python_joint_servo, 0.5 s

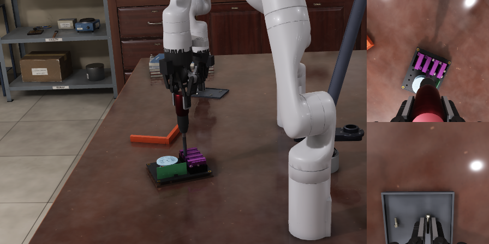R joints -38 45 16 100 -18 38 45, 383 -684 788, 0 0 -100, -33 -94 0, 7. L joints 68 25 33 95 -15 64 -76, 375 16 979, 0 0 -100, -71 70 0, 37. Camera 175 1571 1524, 12 -92 -36, -99 -10 -7
right.servo_j([-0.655, 0.777, 0.280, 1.740, -0.321, 0.669, 0.777])
right.gripper.move(0.007)
left.servo_j([1.186, 0.436, 0.580, 1.663, -0.254, 1.118, -1.322])
left.gripper.move(0.037)

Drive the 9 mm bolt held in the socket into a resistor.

right.servo_j([-0.655, 0.781, 0.280, 1.740, -0.321, 0.668, 0.777])
right.gripper.move(0.008)
left.servo_j([1.179, 0.442, 0.577, 1.661, -0.261, 1.122, -1.316])
left.gripper.move(0.000)
